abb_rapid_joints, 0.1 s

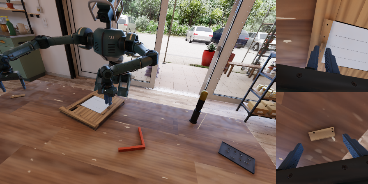R joints 81 54 -93 54 -88 78 -42, 541 -489 65, 1 0 -100, 66 -75 0, 96. L joints 87 40 -100 91 -92 80 38, 495 194 79, -2 1 -100, -23 -97 0, 16. Torso joints 351. Base. Camera 1100 490 563, -85 -15 -51, -23 97 8
T_ROB_R: MoveAbsJ [80.8,53.8,-93.1,53.6,-88.2,78.0,-41.8], vmax, fine, tool0;
T_ROB_R: g_MoveTo 96.4;
T_ROB_L: MoveAbsJ [86.7,39.6,-99.6,90.9,-92.2,79.5,38.2], vmax, fine, tool0;
T_ROB_L: g_MoveTo 15.7;
Set_torso [351.3];
Set_base [0.0,0.0,0.0];

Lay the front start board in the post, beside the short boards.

T_ROB_R: MoveAbsJ [77.7,52.4,-93.1,51.2,-87.9,75.0,-42.9], vmax, fine, tool0;
T_ROB_R: g_MoveTo 86.4;
Set_base [0.0,0.1,0.0];
